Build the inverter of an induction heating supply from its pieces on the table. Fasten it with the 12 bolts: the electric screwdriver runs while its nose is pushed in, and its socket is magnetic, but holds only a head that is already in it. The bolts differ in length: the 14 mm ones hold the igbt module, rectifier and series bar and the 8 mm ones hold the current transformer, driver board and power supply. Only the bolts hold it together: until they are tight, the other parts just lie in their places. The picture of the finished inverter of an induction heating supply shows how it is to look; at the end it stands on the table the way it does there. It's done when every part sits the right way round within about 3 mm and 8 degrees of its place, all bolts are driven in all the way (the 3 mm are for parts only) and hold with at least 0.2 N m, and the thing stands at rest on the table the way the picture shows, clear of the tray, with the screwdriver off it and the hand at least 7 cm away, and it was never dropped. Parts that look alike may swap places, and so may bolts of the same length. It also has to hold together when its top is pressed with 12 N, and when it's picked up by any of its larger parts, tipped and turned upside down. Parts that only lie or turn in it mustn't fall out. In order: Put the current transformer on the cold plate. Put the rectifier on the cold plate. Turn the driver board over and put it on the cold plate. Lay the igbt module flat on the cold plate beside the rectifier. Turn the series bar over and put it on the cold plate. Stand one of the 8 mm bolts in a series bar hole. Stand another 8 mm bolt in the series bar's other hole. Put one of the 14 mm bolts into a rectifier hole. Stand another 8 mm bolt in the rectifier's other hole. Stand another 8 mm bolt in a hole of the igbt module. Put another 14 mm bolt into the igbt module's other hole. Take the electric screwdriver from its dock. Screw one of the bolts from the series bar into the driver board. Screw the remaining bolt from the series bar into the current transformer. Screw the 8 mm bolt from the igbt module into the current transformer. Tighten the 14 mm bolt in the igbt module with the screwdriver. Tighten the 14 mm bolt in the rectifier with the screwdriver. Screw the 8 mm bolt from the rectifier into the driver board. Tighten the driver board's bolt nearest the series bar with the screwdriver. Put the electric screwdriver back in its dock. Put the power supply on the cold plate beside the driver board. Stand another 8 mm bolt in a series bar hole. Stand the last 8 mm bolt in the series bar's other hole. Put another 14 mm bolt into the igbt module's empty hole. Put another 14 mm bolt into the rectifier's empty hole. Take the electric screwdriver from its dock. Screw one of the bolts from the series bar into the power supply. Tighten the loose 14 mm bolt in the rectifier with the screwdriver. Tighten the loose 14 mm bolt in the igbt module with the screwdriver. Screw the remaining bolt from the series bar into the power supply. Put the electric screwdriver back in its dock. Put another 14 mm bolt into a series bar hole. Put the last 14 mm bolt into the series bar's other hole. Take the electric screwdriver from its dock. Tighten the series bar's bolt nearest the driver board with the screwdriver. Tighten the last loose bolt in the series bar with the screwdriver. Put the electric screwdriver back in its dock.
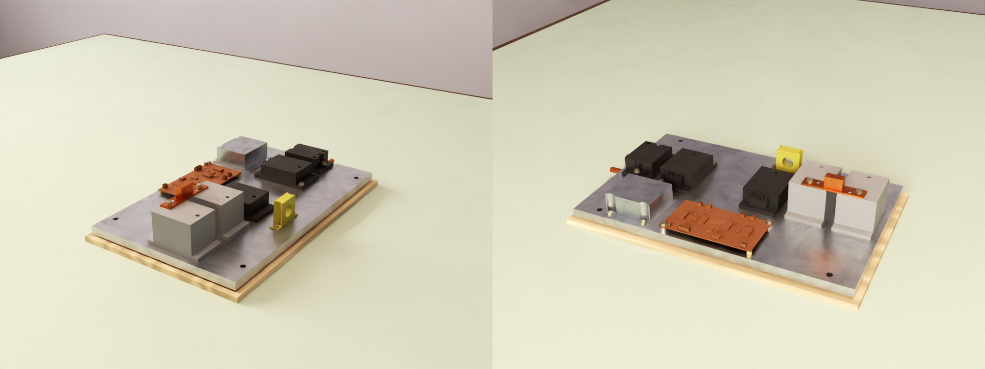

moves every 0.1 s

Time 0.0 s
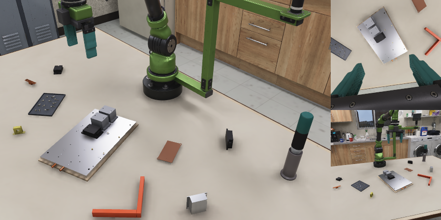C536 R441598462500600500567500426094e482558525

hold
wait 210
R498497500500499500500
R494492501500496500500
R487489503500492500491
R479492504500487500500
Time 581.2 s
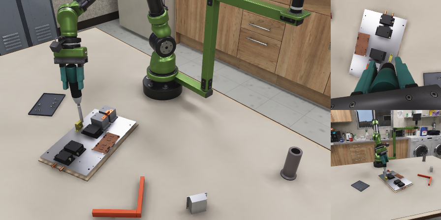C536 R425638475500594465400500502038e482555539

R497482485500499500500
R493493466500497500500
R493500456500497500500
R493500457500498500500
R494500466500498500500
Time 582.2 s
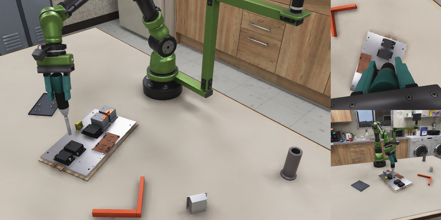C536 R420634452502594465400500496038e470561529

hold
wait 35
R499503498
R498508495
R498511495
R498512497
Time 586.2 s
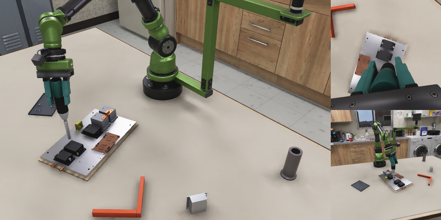C536 R420638451502594465400500496038e468562527

R498510498
R499508499
R500505500
hold
hold
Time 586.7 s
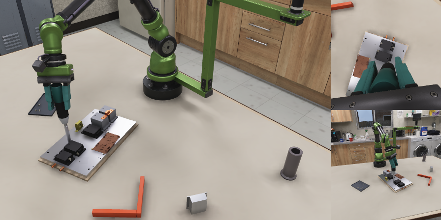C536 R419641450502594465400500496038e467563526

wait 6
R499498500
hold
hold
hold
R500500500
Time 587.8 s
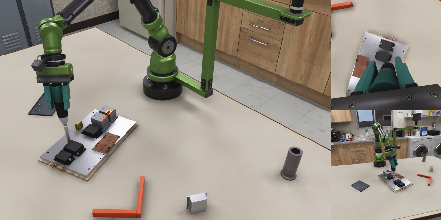C536 R419641450502594465400500496038e467563526

hold
hold
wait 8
R501499501
hold
R501500500
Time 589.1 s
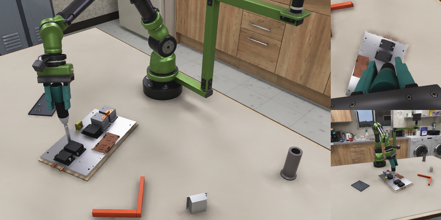C536 R419641450502593465400500496038e467563526

hold
R501501500
R501502500
R501503500
R500503500
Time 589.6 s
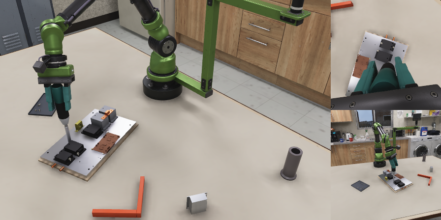C536 R420642450501594465400500496038e467563526

R500504500500500500500
R500504500
hold
hold
hold
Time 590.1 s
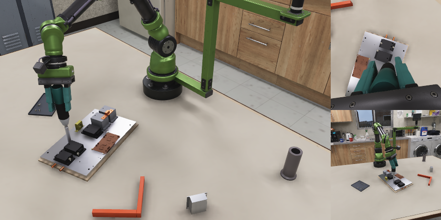C536 R420642450501594465400500496038e467563526

hold
R500501500
R500500500
hold
R500500500
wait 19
R500497500
R500494500
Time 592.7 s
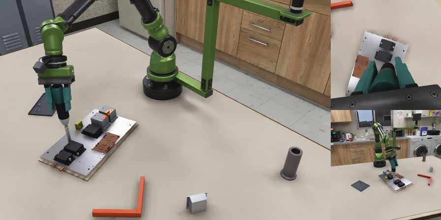C536 R420642450502594465400500496038e467563526

R500490500
R500489500
R500486501
R500483503
R501484512500501500500
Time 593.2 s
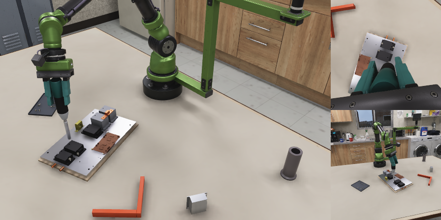C536 R420636451501594465400500496038e469562527

R502488525500502500500
R503492534500503500500
R503495535
R502497529501502500500
R502499521501502500500
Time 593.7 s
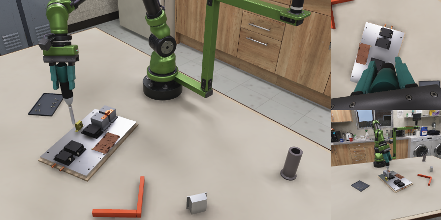C536 R421632466500594465400500500038e478557536

R502499512
R500499505
R500499501
hold
hold
R500499500
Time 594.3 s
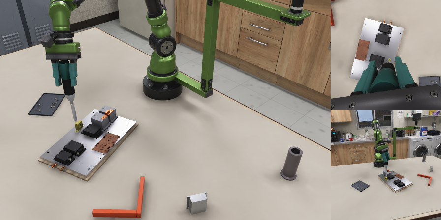C536 R421632469500594465400500501038e479556537

hold
hold
hold
hold
hold
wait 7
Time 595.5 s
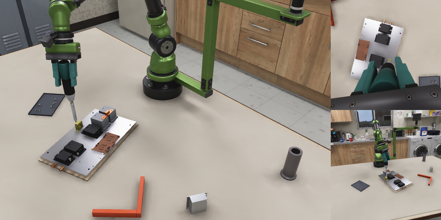C536 R421632469500594465400500501038e479556537

hold
hold
hold
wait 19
R500501499
R498506496
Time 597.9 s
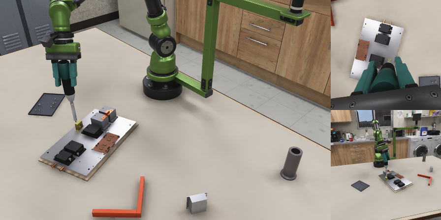C536 R421632469499594465400500501038e479556537

R497511493
R498513495
R500513498
R500511500
R500508501
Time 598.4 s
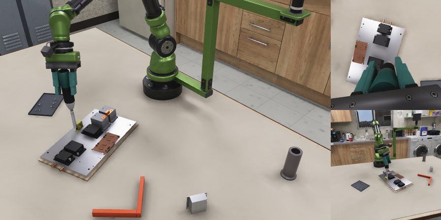C536 R421639467500594465400500501038e476558535

hold
hold
hold
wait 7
R500500500
R500500501
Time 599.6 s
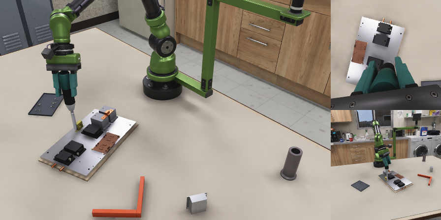C536 R421640467500594465400500501038e476558535

hold
R500500501
R500501501
R500502501
R500502500
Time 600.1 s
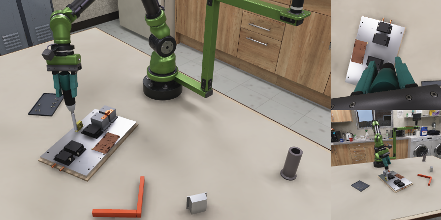C536 R421641468500594465400500501038e475558535

R501502500
R501502500
R500502500
R500502500
R500503500
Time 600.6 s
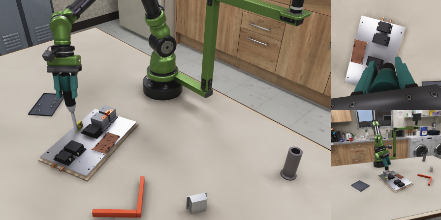C536 R421642467500594465400500501038e475558534

hold
R500504501
hold
hold
hold
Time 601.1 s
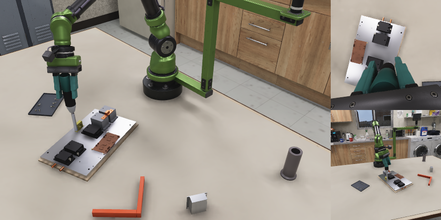C536 R421643468500594465400500501038e475558534

hold
R500503500
hold
hold
R500503500
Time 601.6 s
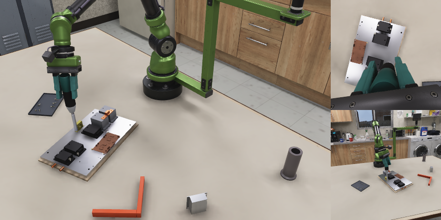C536 R421643468500594465400500501038e475558534

hold
hold
R501503500
hold
R500503500
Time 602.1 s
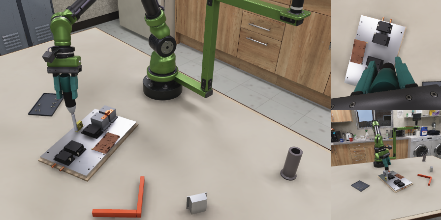C536 R421643467500594465400500501038e475558534

hold
hold
hold
R501504501
hold
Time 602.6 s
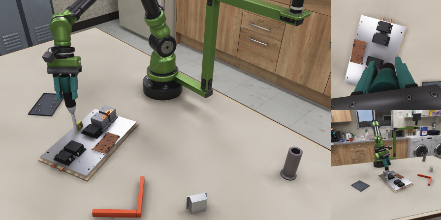C536 R421643468500594465400500501038e475558534

hold
R500503500
hold
hold
hold
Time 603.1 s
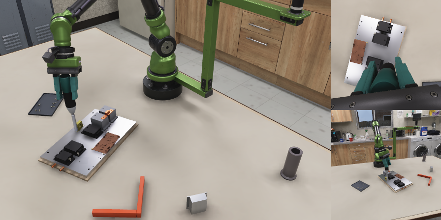C536 R421643467500594465400500501038e475558534

hold
R500503500
hold
hold
R501504501
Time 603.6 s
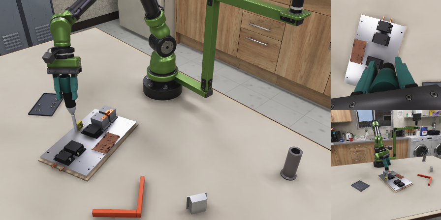C536 R421644467500594465400500501038e474558534

hold
hold
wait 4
R501501500
R500499500
R500499500
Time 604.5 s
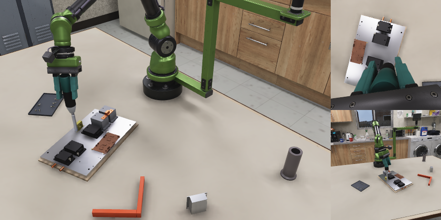C536 R421643467500594465400500501038e475558534

R500500500
R501500500
hold
hold
R500500500
hold
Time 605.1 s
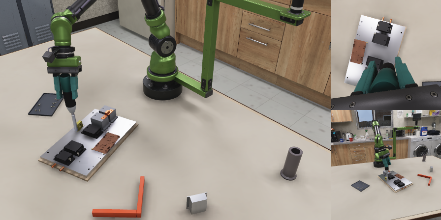C536 R421643467500594465400500501038e475558534

hold
hold
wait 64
R500499500
R500495500
R500491500
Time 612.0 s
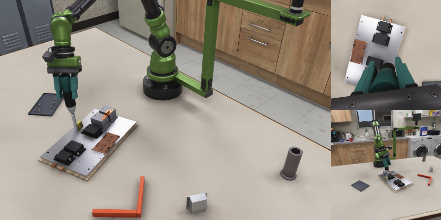C536 R421643468500594465400500501038e475558534

R500487500
R501484500
R504484498500499500500
R509482492500498500500
R522486480500496499500
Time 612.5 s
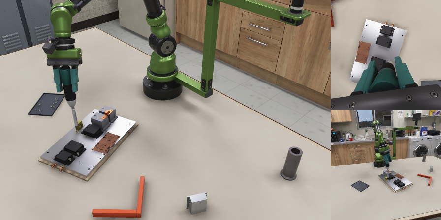C536 R424635465500594465400500499038e478557535

R534492469500494500500
R540496464500494500500
R540498463500494500500
R538498466500494500500e498502491
R535498470500494500500
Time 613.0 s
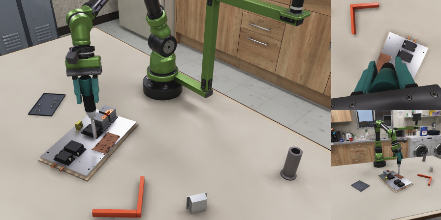C536 R444633446504594466401500488038e480557531

R525498477500496500500
R518499484500497500500
R508499493499498500500
hold
hold
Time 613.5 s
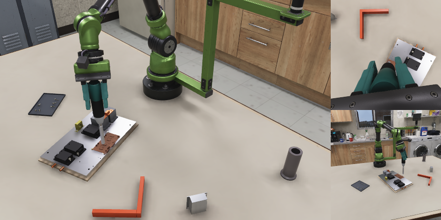C536 R451633441506594465401500484038e479558529

hold
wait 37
R501500500
R505504500
R510508500
R510511499501500500500
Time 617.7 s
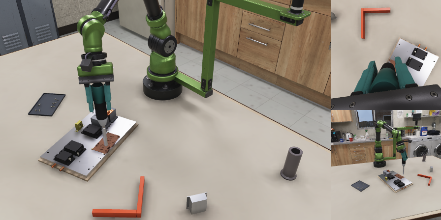C536 R453635441506594465401500484038e480558529

R508512499
R505512500
R503511501
R501509501
R500507500
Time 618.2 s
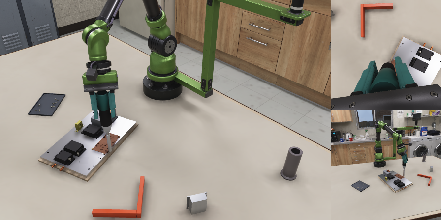C536 R455642441506594466401500484038e479558527

R500503500
hold
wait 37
R499499500
hold
R498499501
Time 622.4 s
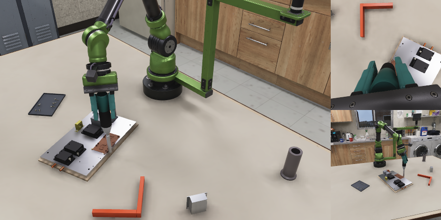C536 R455643441506594466401500484038e479559527

R498499500
R498499500
hold
R499499500
R498499500
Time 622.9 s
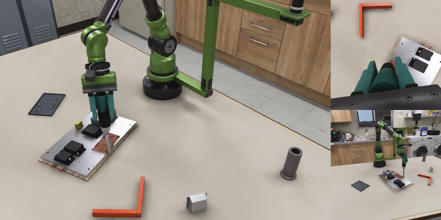C536 R454643441506594466401500484038e478559527

hold
R498500500
hold
hold
hold
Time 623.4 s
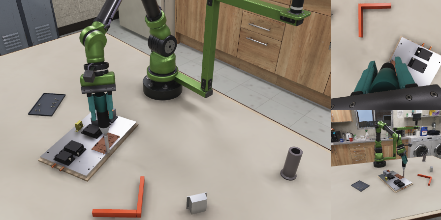C536 R453643440506594466401500484038e478559526

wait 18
R500499501
hold
hold
hold
hold
hold
hold
hold
hold
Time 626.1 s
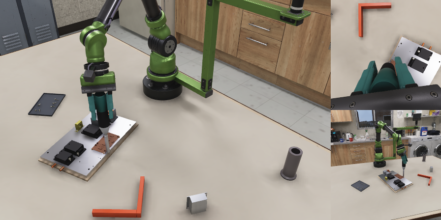C536 R453643441506594466401500484038e478559526

hold
hold
hold
hold
hold
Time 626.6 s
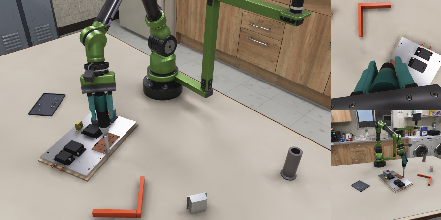C536 R453643441506594466401500484038e478559526

hold
hold
hold
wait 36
R501497499
R501493499
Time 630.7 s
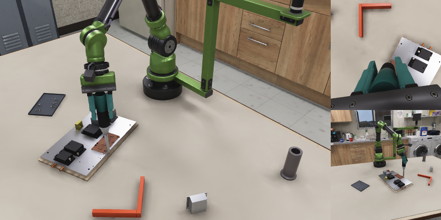C536 R454642440506594466401500484038e478559526

R501489500
R500488500
R499488500
R495487500500501500500
R488487499500502500500
